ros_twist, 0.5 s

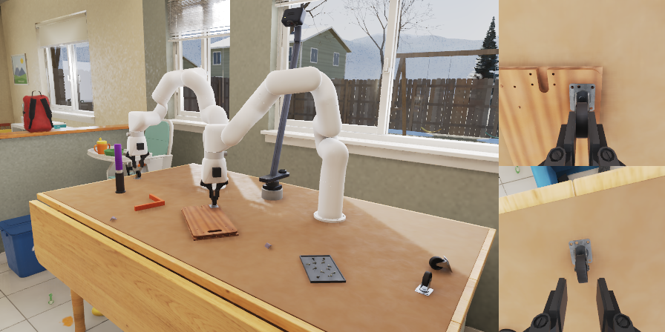R 231 -745 89, 0 0 -100, -98 20 0, 32. L 325 -59 79, 0 -1 -100, -85 53 0, 12. Camera 1305 929 500, -76 -62 -21, -64 77 2

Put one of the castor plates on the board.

right_twist: {linear: {x: 0.000, y: 0.000, z: 0.000}, angular: {x: 0.00, y: 0.00, z: 0.00}}
right_gripper: {position: 0.032}
left_twist: {linear: {x: -0.001, y: 0.000, z: -0.011}, angular: {x: 0.00, y: 0.00, z: 0.00}}
left_gripper: {position: 0.000}
